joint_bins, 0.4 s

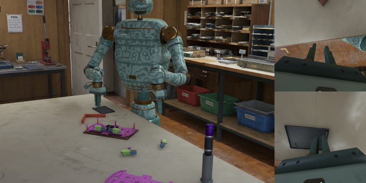R joints 18 29 -45 114 74 -126 -76, 331 -161 33, -1 0 -100, -16 -99 0, 11. L joints 32 28 -11 88 88 -147 16, 472 367 108, -6 6 -100, -79 -62 1, 28. Torso joints 365. Base. Camera 2063 1158 626, -84 -49 -23, -51 86 1

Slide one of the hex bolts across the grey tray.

125 127 126 121 115 141 117 26 128 128 128 128 128 128 128 65 128 128 128 128
